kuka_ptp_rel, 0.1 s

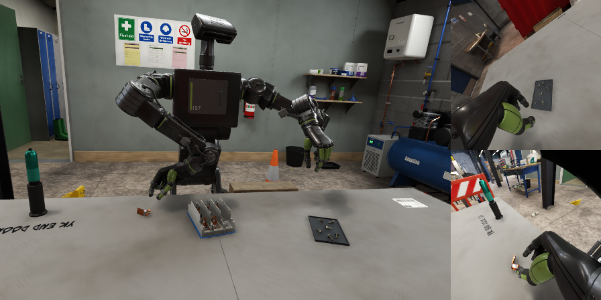R joints 86 12 -126 100 84 -107 -111, 386 -204 60, 50 -51 -70, -75 -65 -7, 13, tips 15 27 125, 15 66 125, 6 44 75, -10 40 66, -21 39 60. L joints 35 63 -31 124 43 -89 57, 455 316 175, 0 -1 -100, -97 -25 0, 11, tips 15 -28 125, 15 -65 126, 6 -44 74, -10 -40 65, -22 -39 59. Torso joints 402. Base. Camera 1237 -176 441, -94 22 -25, 21 98 6

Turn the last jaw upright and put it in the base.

R: PTP_REL {A1 -0.26, A2 -0.74, A3 -1.07, A4 0.62, A5 -1.32, A6 -0.27, A7 -0.89}
R: GRIP(13.1)
